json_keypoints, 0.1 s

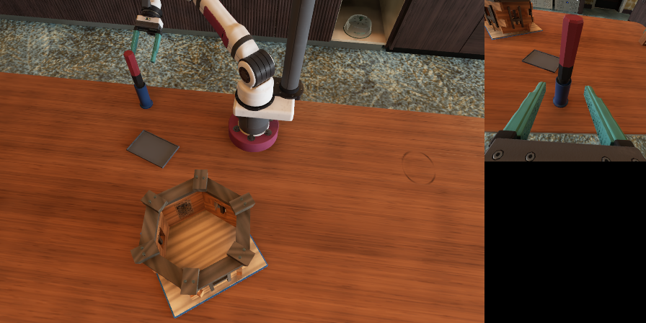R -152 -399 153, 89 -6 -46, -5 -100 3, 62. Camera 707 46 936, -53 -6 -85, -12 99 0
{"arm": {"points": [-258.8, -391.8, 208.0, -150.1, -358.3, 152.0, -154.5, -440.0, 154.4]}}

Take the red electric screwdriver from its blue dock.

{"arm": {"points": [-244.8, -388.9, 191.7, -133.0, -357.5, 140.8, -140.1, -439.0, 140.8]}}
